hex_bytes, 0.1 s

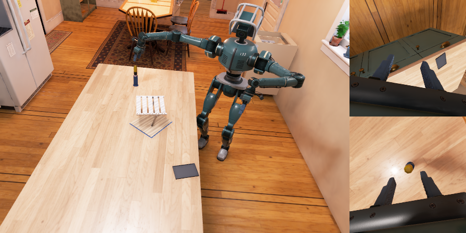R -240 910 1804, -26 96 12, 42 0 91, 55. L 536 942 1218, -22 91 -35, -44 -41 -80, 60. Base. Camera 1180, 6 64 76, 100 -9 0

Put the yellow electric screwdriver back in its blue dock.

done
